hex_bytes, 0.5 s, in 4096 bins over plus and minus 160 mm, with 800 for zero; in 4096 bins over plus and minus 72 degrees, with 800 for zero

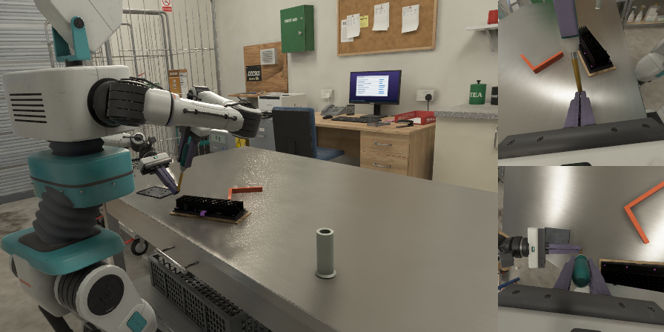R -254 313 1356, -33 91 24, 71 41 -58, 30. L -308 434 1398, 59 68 -44, -60 0 -80, 2. Base. Camera 472, -1 25 97, 100 6 0

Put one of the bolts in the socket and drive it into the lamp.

7FF7FC7FB7FA800988FFF800800800800800800FFF800800800
